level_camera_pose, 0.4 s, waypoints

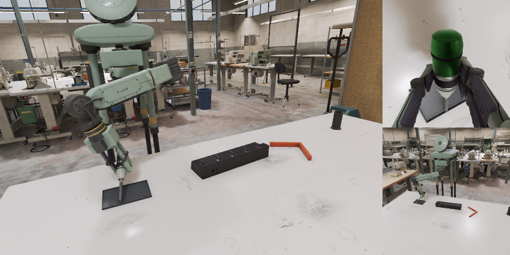R -259 365 651, 31 94 16, 95 -32 2, 37. Base. Camera 429, -2 34 94, 100 6 0
R435591413531594516595468502037 B500500500

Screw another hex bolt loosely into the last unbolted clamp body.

R434591416524596516597475505020
